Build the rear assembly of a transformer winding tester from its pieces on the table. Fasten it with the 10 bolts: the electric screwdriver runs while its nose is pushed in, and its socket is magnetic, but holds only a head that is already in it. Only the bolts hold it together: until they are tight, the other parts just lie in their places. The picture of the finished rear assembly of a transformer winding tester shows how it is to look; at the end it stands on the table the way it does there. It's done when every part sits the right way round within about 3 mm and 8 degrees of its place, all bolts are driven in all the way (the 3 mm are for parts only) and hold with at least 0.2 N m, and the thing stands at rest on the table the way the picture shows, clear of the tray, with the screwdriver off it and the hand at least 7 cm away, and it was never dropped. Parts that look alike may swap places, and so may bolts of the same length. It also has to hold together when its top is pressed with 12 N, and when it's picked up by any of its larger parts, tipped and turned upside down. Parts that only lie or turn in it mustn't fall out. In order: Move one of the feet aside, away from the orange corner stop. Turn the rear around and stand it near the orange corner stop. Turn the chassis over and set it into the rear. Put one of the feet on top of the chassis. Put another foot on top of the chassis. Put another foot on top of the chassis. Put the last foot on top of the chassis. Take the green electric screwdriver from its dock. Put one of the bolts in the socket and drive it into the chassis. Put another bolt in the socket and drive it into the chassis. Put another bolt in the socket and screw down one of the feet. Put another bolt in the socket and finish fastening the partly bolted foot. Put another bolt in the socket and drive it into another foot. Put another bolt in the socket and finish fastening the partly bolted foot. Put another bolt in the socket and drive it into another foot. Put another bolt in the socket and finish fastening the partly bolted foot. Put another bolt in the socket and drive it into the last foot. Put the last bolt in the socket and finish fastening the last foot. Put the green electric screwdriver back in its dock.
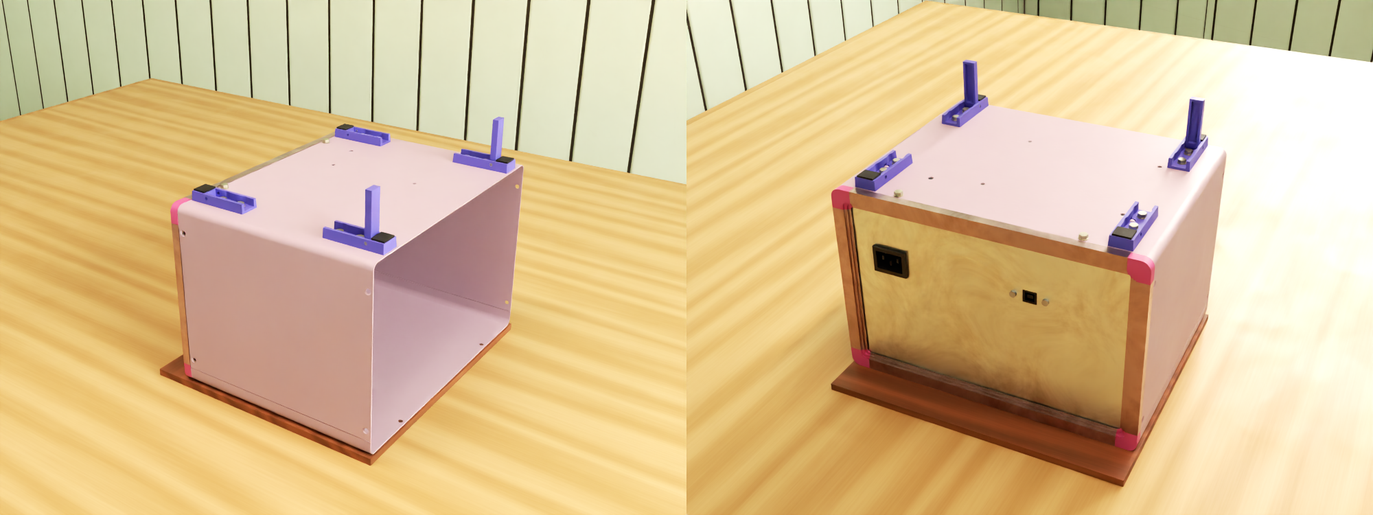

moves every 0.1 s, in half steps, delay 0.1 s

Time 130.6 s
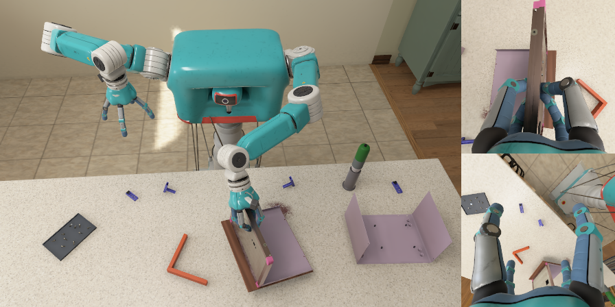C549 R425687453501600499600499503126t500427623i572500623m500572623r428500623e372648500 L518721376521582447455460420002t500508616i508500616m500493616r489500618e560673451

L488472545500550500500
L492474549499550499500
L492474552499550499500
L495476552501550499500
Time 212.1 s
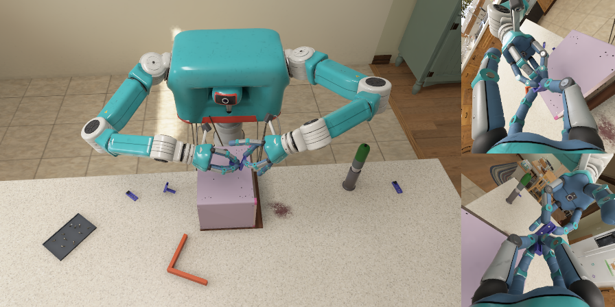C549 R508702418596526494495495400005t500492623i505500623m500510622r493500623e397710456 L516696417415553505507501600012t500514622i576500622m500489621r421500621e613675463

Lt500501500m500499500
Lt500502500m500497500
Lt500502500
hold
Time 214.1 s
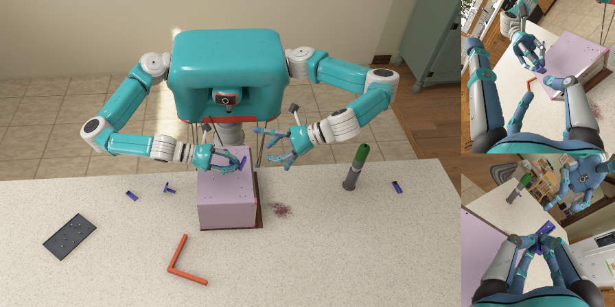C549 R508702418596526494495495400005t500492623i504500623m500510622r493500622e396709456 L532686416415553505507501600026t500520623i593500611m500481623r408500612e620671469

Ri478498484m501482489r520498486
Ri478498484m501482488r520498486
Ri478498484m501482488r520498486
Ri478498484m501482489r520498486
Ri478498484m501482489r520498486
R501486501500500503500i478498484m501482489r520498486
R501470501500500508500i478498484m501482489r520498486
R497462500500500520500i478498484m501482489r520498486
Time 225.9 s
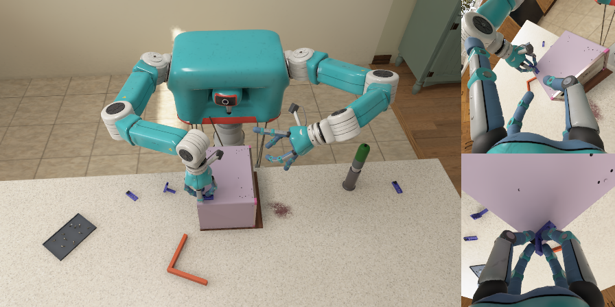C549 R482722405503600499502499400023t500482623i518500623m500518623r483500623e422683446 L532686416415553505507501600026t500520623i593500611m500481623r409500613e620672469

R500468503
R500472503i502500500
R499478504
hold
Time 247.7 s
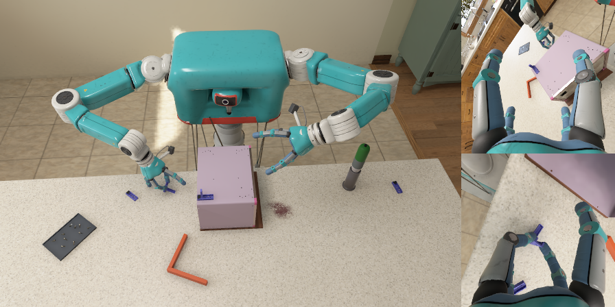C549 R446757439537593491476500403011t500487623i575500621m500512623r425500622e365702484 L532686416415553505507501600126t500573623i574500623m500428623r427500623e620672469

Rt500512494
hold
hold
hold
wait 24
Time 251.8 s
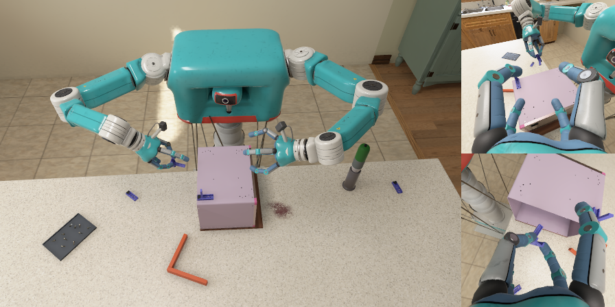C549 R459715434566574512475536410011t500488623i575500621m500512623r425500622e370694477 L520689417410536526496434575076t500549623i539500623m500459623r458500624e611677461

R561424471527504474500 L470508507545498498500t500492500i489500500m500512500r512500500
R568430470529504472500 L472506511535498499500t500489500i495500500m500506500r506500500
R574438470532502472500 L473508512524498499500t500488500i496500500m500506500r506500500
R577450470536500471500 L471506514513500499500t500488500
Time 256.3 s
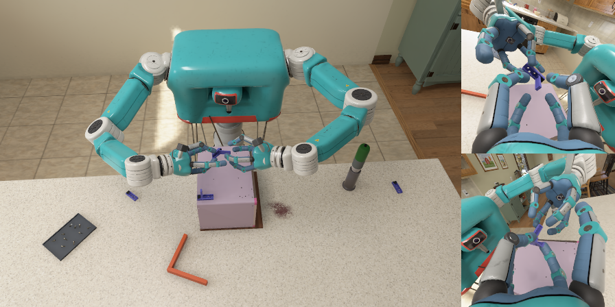C549 R492693419590518540505586450011t500488623i575500621m500512623r425500622e402706453 L505694422410527533492414550040t500526623i527500623m500473623r474500623e603681456

L479504510
L484504510
L489502508
L490500507
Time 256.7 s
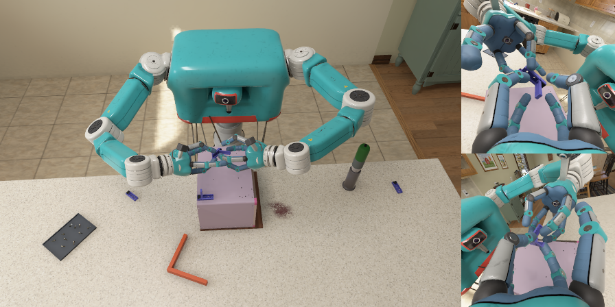C549 R492693419590518540505586450011t500488623i575500621m500512623r425500622e402706453 L501695423410527533492414550040t500526623i527500623m500473623r474500623e602681455

hold
hold
Lt500495500i495500500m500505500r505500500
hold
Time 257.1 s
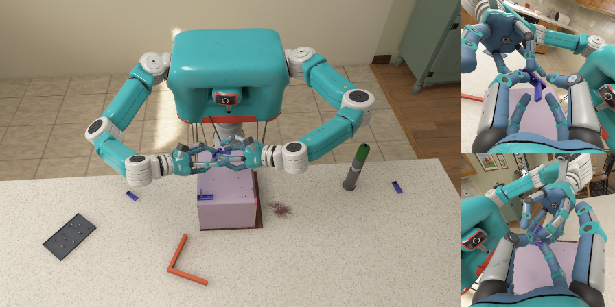C549 R492693419590518540505586450011t500488623i575500621m500512623r425500622e402706453 L500696424410527533492414550040t500526623i526500623m500473623r474500623e601681455

Lt500495500m500505500r505500500
Lt500495500i495500500m500505500r506500500
Lt500495500i495500500m500505500r505500500
Lt500495500i495500500m500505500r506500500
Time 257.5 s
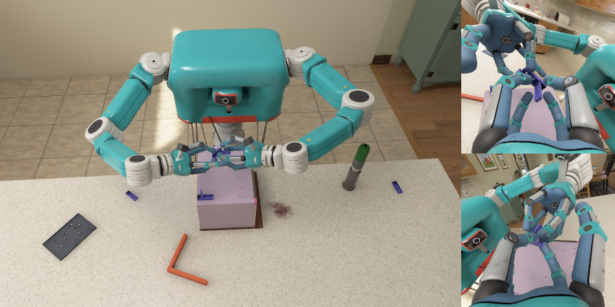C549 R492693419590518540505586450011t500488623i575500621m500512623r425500622e402706453 L500696424410527533492414550027t500520623i521500623m500479623r480500623e601681455

Lt500495500i495500500m500506500r506500500
Lt500495500i495500500m500506500r506500500
Lt500495500i495500500m500506500r506500500
Lt500495500i495500500m500506500r506500500
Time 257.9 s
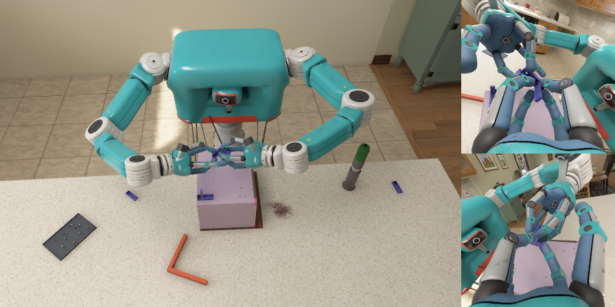C549 R492693419590518540505586450011t500488623i575500621m500512623r425500622e402706453 L500696424410527533492414550015t500514623i515500623m500485624r486500624e601681455

Lt500495500i495500500m500506500r506500500
Lt500495500i495500500m500506500r506500500
Lt500499500i494500500m500502499r507500499
Lt500500499i494500500r502500499
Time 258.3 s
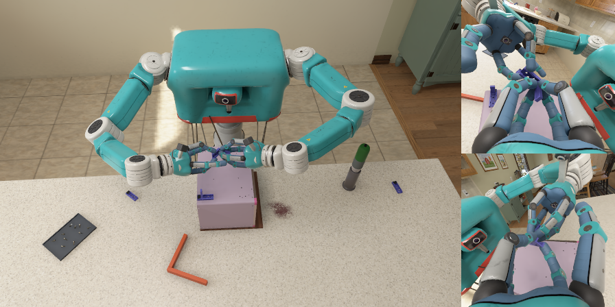C549 R492693419590518540505586450011t500488623i575500621m500512623r425500622e402706453 L500696424410527533492414550007t500510624i510500624m500489625r491500625e601681455

Li494500499
Lt500494497i495500497m500509496r508500496
Lt500488494i488500491m500517491r518500490
Lt500483490i481500485m500524485r525500483
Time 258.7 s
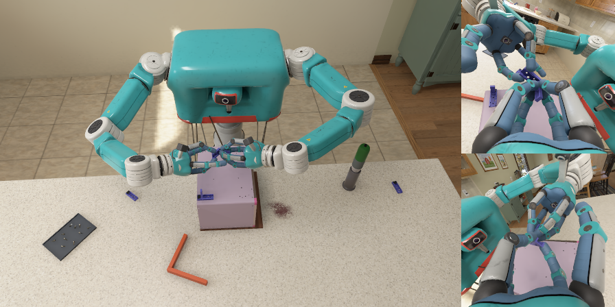C549 R492693419590518540505586450011t500488623i575500621m500512623r425500622e402706453 L500696424410527533492414550006t500510623i506500623m500490624r492500624e601681455

Lt500483490i479500485m500525484r525500483
Li480500486
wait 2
Rt500511494m500485492
Rt500505497m500492496
Rt500499500m500501500 Lr524500483
Rt500498500m500502500
Rt500497500m500503500
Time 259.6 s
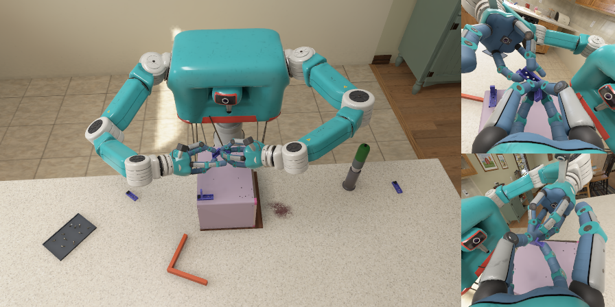C549 R492693419590518540505586450014t500486623i575500621m500513624r425500622e402706453 L500696424410527533492414550004t500509623i506500622m500491624r494500624e601681455

Rt500497500m500503500
Rt500495500i507500497m500506500r493500497
Ri513500493m500505500r488500494
Ri516500491r486500491 Li481500487
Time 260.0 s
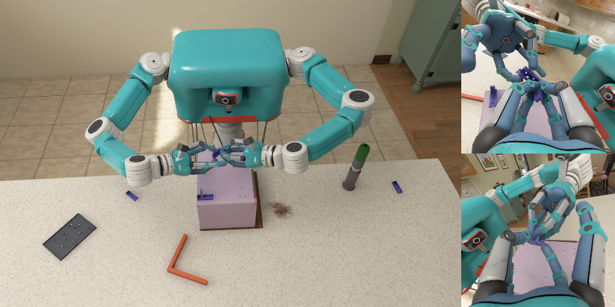C549 R492693419590518540505586450022t500482623i578500620m500517623r421500621e402706453 L500696424410527533492414550004t500509623i506500622m500491624r494500624e601681455

Ri513500492r487500491
Ri510500493r490500492
R489494497
R473492490i503500497r496500497e501510501
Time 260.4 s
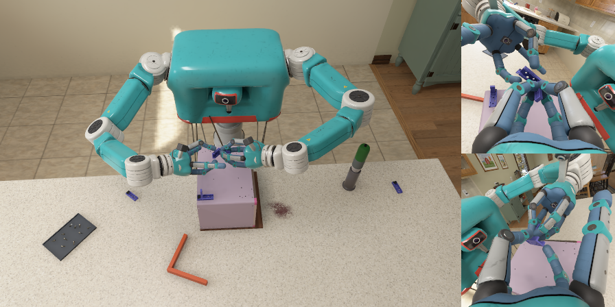C549 R492693419590518540505586450026t500480623i594500611m500520624r407500611e402706453 L500696424410527533492414550004t500509623i506500622m500491624r494500624e601681455

R459488484
R452488479
R449488479i503500497 Lm499524484
R454490481i503500497 Lm499524484
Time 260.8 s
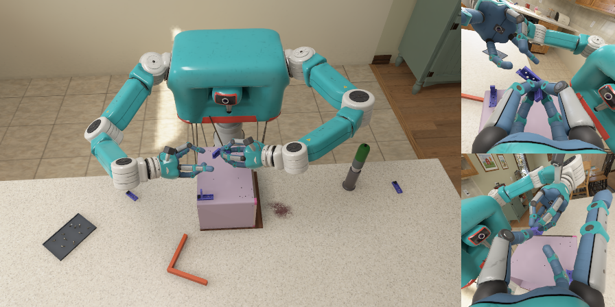C549 R483692414590518540505586450027t500480623i593500611m500520624r404500609e401706453 L500696424410527533492414550004t500509623i506500622m500491624r494500624e601681455

R462492487 Lm499524484
R473492492 Lm499524484
R484494498 Li481501487m499524484r524501483
Lm499524484r524501483
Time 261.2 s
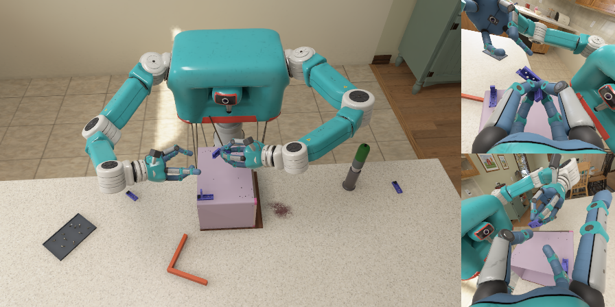C549 R476690411590518540505586450027t500480623i593500611m500520624r404500609e400705453 L500696424410527533492414550004t500509623i506500622m500491624r494500624e601681455

R499496501 Lm499524484r524501483
Lm499524484r524501483
Lm499524484r524501483
R500498503 Lm499524484r524501483
Li481501488m499524484r524501483
Li481501488m499524484r524501483
Lm499524484r524501483
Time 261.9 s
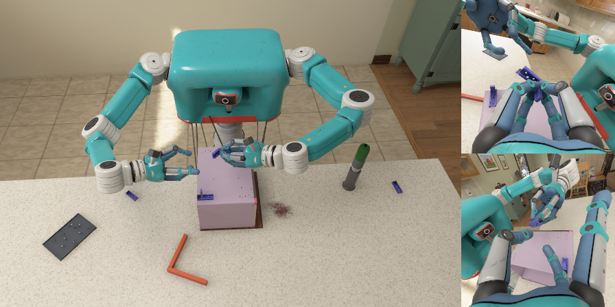C549 R475690411590518540505586450027t500480623i593500611m500520624r404500609e400704453 L500696424410527533492414550004t500509623i506500622m500491624r494500624e601681455

Rt500491503m500509502 Li481501487m499524484r524501483
Rt500473506m500526505 Li481501487m499524484r524501483
Rt500461503i502500498m500543502 Li481501487m499524484r524501483
Rt500457497m500544497 Li481501487m499524484r524501483
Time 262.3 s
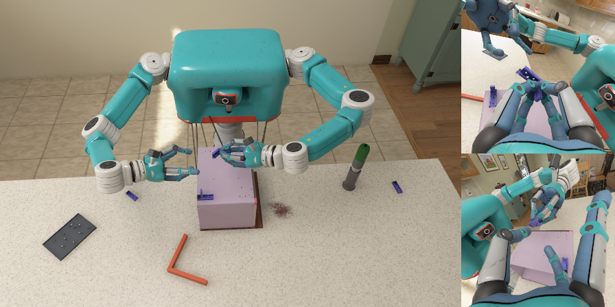C549 R475690411590518540505586450044t500471626i593500611m500528626r404500609e399704453 L500696424410527533492414550004t500509623i506500623m500491624r494500624e601681455

Rm500531495 Li481501487m499524484r524501483
Ri502500498 Li481501487m499524484r524501483
Ri502500498 Li481501487m499524484r524501483
Rt500498499i504500496 Li481501487m499524484r524501483
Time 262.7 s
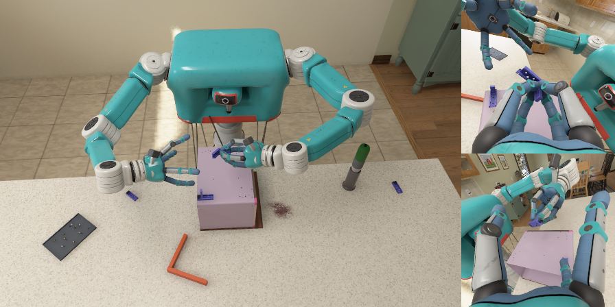C549 R475690411590518540505586450126t500429624i592500612m500570624r404500609e399704453 L500696424410527533492414550004t500509623i506500623m500491624r494500624e601681455

Li481501487m499524484r524501483
Li481501487m499524484r524501483
Li481501487m499524484r524501483
Li481501487m499524484r524501483
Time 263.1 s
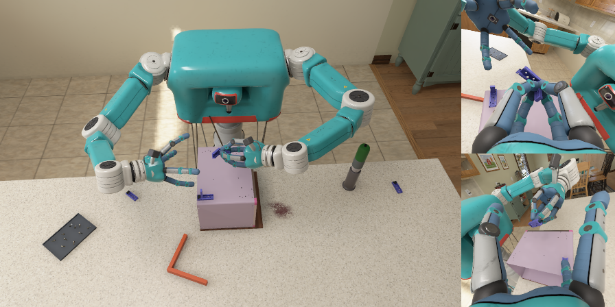C549 R475690411590518540505586450126t500427623i592500612m500572624r404500609e399704453 L500696424410527533492414550004t500509623i506500623m500491624r494500624e601681455

Li481501487m499524484r524501483
Li481501487m499524484r524501483
Li481501487m499524484r524501483
Li481501487m499524484r524501483
Li481501487m499524484r524501483
Li481501487m499524484r524501483
Li481501487m499524484r524501483
Li481501487m499524484r524501483
Li481501487m499524484r524501483
Li481501487m499524484r524501483
Li481501487m499524484r524501483
Li481501487m499524484r524501483
Li481501487m499524484r524501483
Li481501487m499524484r524501483
Lt500483489i481502487m499524484r524501483
Li481502487m499524484r524501483
Li481502487m499524483r524502482
R496500504500500503500t500507500m500495499 L500492503501500499500i481502487m499524484r524502483
R483512508494500514500t500513500m500489499 L499474501504498496500i481502487m499524484r524502483
R469526516488500528500t500512500m500489500 L499462501510494487500i481502487m499524484r524502483
R450538526484500538500t500510500m500489500 L497462506520490475500i481502487m498524484r524502483
R436548531482500539500t500506500m500488500 L496466510527486465500i481502487m498524484r524502483
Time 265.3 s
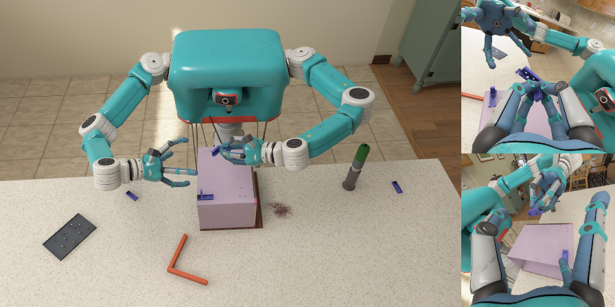C549 R473693412588526539499585447114t500436623i592500612m500564623r404500609e396703455 L500693424410529532489413547004t500509623i506500623m500491624r494500624e600677456

R426554533484500538500t500505500m500489500 L493468513530482462500i481502487m498524484r524502483e480424514
R423552533485500537500t500505500m500489500 L491468514530480462500i481502487m498524483r524502482
R423554536487500535500t500506500m500489499 L488468517530478462500i481502487m498524483r524502482
R426556536487500532500t500507500m500488496 L485470522529476461500i481502487m498524484r524502483
